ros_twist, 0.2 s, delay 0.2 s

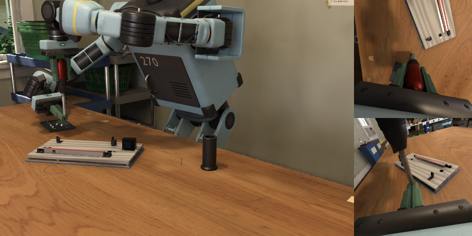R 486 -84 78, 1 94 -35, 100 -1 1, 2. L 486 -71 215, 0 -1 -100, 100 -6 0, 33. Base. Camera 1118 1070 409, -69 -67 -26, -69 72 0

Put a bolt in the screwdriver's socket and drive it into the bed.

right_twist: {linear: {x: 0.001, y: 0.000, z: -0.004}, angular: {x: 0.00, y: 0.00, z: 0.00}}
right_gripper: {position: 0.010}
left_twist: {linear: {x: 0.000, y: 0.000, z: -0.006}, angular: {x: 0.00, y: 0.00, z: 0.00}}
left_gripper: {position: 0.023}
cmd_vel: {linear: {x: 0.000, y: 0.000}, angular: {z: 0.00}}
